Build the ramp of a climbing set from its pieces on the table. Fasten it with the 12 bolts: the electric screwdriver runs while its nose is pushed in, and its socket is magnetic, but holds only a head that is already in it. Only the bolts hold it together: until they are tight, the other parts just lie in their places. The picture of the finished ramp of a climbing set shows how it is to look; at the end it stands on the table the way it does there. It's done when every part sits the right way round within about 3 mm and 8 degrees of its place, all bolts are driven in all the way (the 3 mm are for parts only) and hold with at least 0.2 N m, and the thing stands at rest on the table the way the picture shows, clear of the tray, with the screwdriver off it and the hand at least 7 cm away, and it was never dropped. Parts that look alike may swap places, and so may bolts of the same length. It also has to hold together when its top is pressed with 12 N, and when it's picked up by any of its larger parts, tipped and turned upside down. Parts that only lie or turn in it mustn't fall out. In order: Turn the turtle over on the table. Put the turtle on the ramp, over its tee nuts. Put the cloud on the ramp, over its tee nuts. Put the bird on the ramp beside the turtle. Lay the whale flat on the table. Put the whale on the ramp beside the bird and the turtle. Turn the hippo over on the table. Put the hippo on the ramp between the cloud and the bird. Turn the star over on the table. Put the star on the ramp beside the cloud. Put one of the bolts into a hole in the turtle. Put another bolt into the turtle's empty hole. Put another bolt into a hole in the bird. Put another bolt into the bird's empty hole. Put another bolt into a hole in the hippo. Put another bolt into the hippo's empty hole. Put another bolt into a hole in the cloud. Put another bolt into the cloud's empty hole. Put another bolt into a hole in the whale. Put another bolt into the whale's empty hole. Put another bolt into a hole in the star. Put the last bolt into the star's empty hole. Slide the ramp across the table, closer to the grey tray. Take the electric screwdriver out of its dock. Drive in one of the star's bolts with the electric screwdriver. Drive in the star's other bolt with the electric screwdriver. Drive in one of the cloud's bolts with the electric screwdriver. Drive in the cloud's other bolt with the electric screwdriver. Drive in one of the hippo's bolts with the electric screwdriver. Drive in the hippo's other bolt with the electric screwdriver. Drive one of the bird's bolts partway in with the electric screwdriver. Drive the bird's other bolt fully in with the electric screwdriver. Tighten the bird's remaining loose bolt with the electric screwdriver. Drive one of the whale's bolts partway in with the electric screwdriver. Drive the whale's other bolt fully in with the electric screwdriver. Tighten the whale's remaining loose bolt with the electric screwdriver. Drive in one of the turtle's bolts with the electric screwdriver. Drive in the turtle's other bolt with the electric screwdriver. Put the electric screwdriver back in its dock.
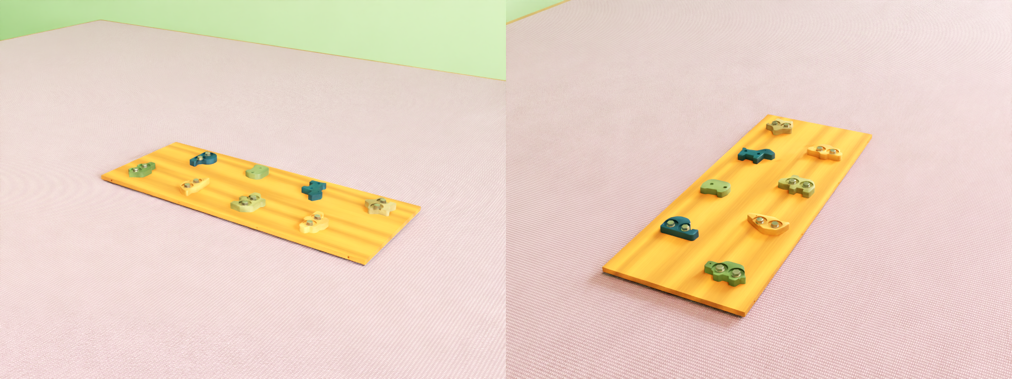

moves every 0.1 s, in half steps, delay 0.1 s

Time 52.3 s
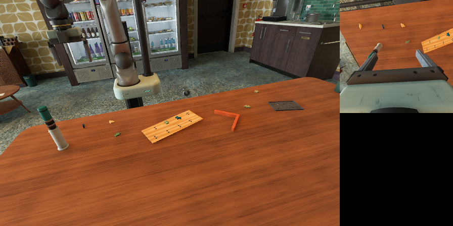C532 R397543429500600500598500522110e419473516

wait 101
R502506499500500500460
R508520498500498500460
R517538493500496500460
R523556489500494500473
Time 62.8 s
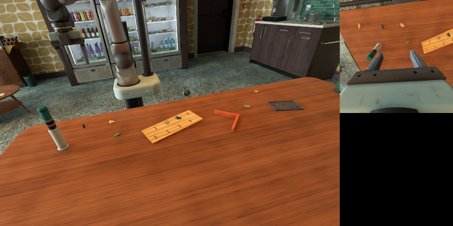C532 R399546429500600500597500523068e419473516

R527568487500492500500
R530572485500492500500
R532574484500492500500
R530578485500492500500
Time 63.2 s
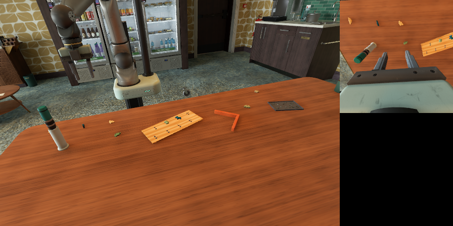C532 R405561425500600500596500529050e421474511

R529578483500492500500
R529576483498492501500
R529576486497492499500
R529576486499492498500
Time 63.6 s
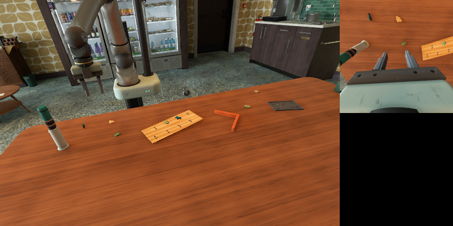C532 R411578422500600500594500535050e424477502

R528578484500494500500
R529578483500494500500
R530576485500492500500
R529576486500492500500
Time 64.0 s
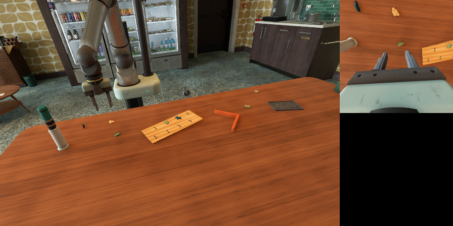C532 R418596418501600500592499540050e427481491

R530574487500494500500
R530572487497494499500
R527566487497494499500
R521552488500496500500
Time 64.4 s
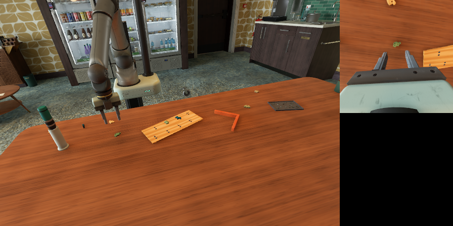C532 R424612415501600500590499544050e430488480

R514534492500496500500
R508516498
hold
hold
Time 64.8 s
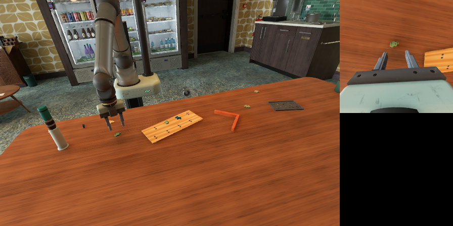C532 R427618414501600500589499546050e432492474

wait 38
R508500502500498500500
R523500508500494500500
R546498515500488500500
R568498521500484500500
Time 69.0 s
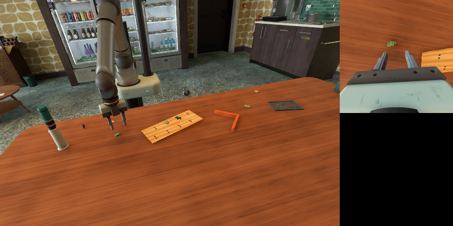C532 R431618415501600500587499549050e433492475

R583496523500480500500e539494519
R588496525500478500500
R591496526500476500500
R593498525500476500500
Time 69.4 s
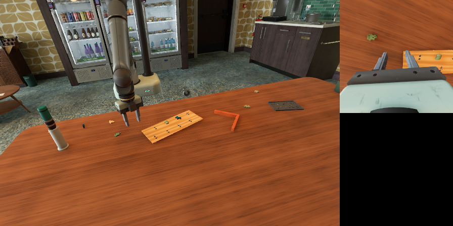C532 R449618420500600500578500562050e440491479

R594500522500476500500
R593500525500478500500
R591500526500478500500
R593500525500476500500
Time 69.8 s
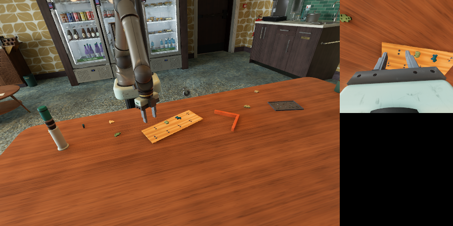C532 R469617426500600500566500575050e448491482

R592500523502478499500
R588500520500480500500
R576500519499482498500
R555500515499488498500
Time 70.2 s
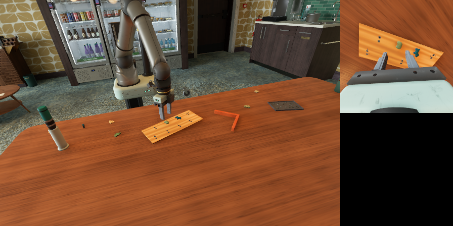C532 R487617430500600500554500584050e456493484

R531498510500494500500
R514500504
R503500501
hold
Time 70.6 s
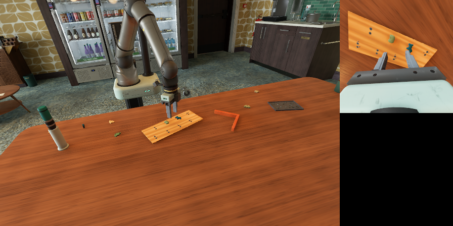C532 R495617432500600500549500587050e459494485

hold
hold
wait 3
B500495500
B500484500
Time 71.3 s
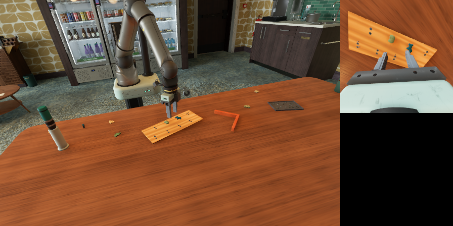C532 R495617432500600500549500587050e459494485

B500472500
B501461500
B501452500
B500445500
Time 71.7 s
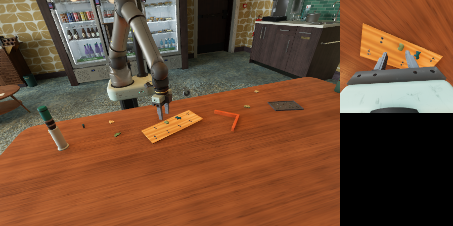C532 R482617429500600500549500587050e449494483

B501440500
B501437500
B501436500
B501437501
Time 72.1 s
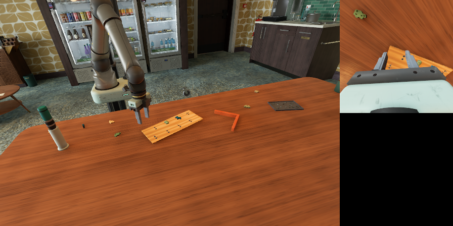C532 R459617424500600500549500587050e423494477

B500441501
B501448500
B501456500
R502502499 B500465500
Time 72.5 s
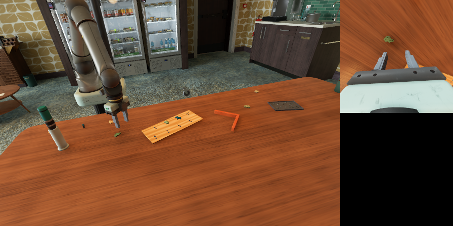C532 R431617417500600500549500587050e398494471

B500475500
B500487500
hold
hold
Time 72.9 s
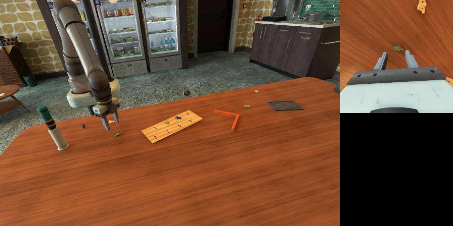C532 R422617415501600500549500587050e386494468

hold
hold
hold
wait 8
R500500500500502500486
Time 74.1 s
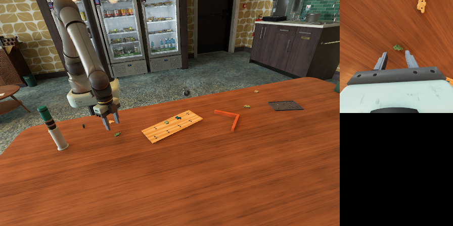C532 R422617415500600500549500587050e387494468

R501500502511514498500
R501498502521530497500
R501496502537552499500
R501494506552570502500
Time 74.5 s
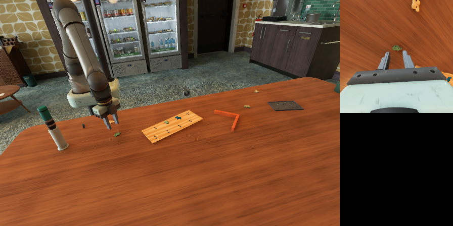C532 R422617416502600508559493581036e386496466

R502496503561576509500
R502494503563576517500
R503496505566572526500
R501500506569566532500
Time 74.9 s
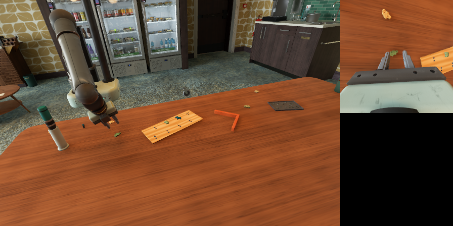C532 R423616417509591541589475538036e386507453

R503516505571552531500
R502532503572536525500
R501542502559520514500
R499540503539508503500
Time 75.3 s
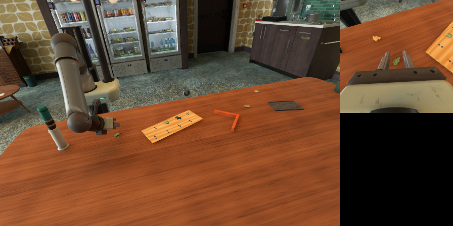C532 R423619418518558580598495482036e387530437

R499524503518502499500
R498510501506500499500
hold
hold
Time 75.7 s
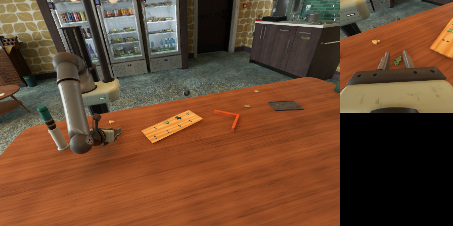C532 R423624418520543588598500478036e385543432

hold
hold
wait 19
R502510499
R501522497
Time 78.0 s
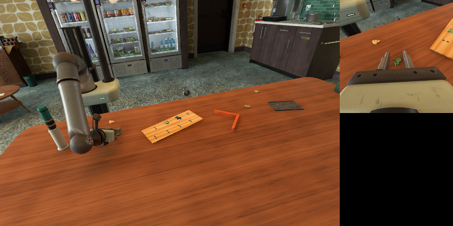C532 R423624418520543588598499478036e385543432

R501526497
R500518500
R500512500
R498508501
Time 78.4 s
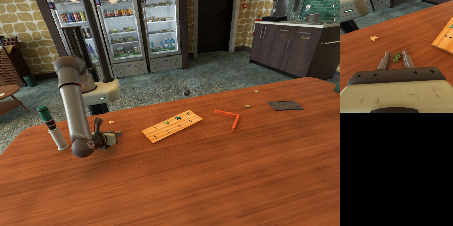C532 R423629418520543588598499478036e386547431

R501506502
R501506502
hold
hold
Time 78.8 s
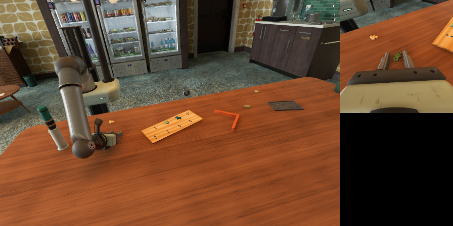C532 R423630418520542588598499478036e386548431

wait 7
R500502500
hold
R500500500
hold
hold
hold
hold
hold
hold
R500500500500498500497
hold
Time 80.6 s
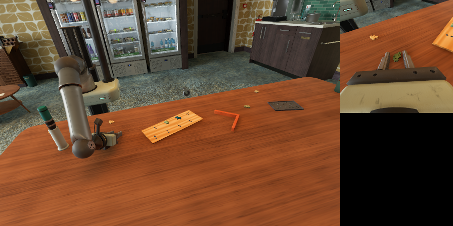C532 R423630418520543588598499478036e386548431

R501500502500500500497
hold
R500500500500500500497
hold
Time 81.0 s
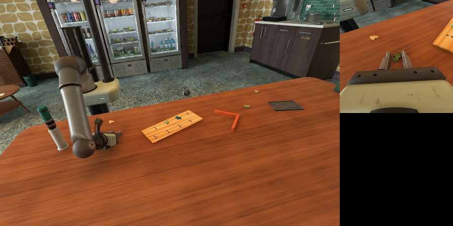C532 R423630418519543588598499479030e386548431

R500502500500500500497
hold
R500500500500500500497
hold
hold
